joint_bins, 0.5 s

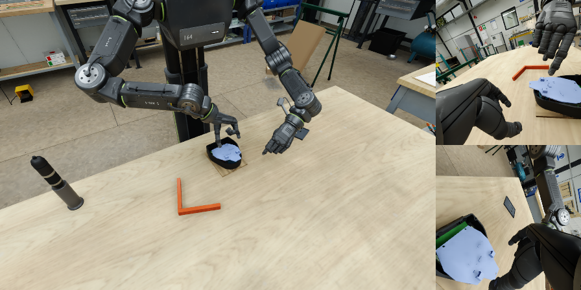R joints 47 47 -66 107 72 -46 -53, 493 -96 117, 41 4 -91, -7 100 1, 45, tips 12 0 105, 12 78 106, 5 37 63, -8 34 56, -17 33 50. L joints 42 14 -38 60 81 -63 -37, 566 12 82, -25 -38 -89, -56 81 -19, 18, tips 13 -18 104, 12 -61 105, 5 -37 62, -8 -34 56, -18 -33 50. Torso joints 751. Base. Camera 948 -388 617, -63 34 -70, 49 87 -1

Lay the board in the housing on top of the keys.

137 113 128 98 155 108 115 143 128 128 128 128 128 128 128 128 128 128 128 128 128 128 128 128 128 128 129 128 128 129 56 128 128 128 128 128 128 128 128 128 128 128 128 128 128 128 128 128 128 128
